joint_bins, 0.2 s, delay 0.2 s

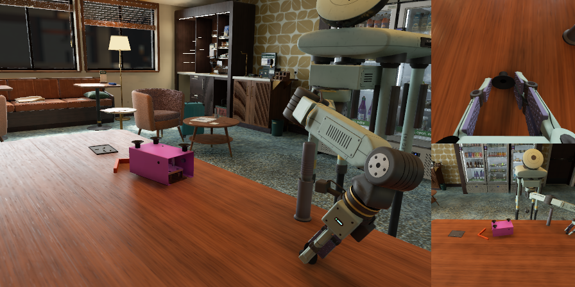R joints -18 102 -113 54 -82 106 149, 739 331 36, 7 -51 -86, -99 -13 0, 43. Torso joints 581. Base. Camera 1305 698 419, -61 -76 -24, -78 62 2

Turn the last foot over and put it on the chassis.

157 139 139 157 138 123 140 82 128 128 128 128
